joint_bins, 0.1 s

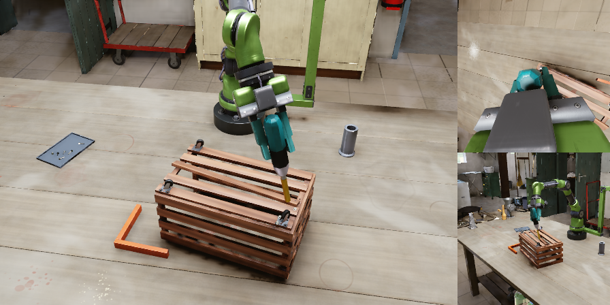R joints -5 29 6 59 -5 74 -33, 571 152 328, 42 37 -83, 37 -90 -22, 34. Camera 1207 175 805, -78 -14 -61, -16 99 -1

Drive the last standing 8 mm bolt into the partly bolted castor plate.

120 125 127 131 119 127 128 65
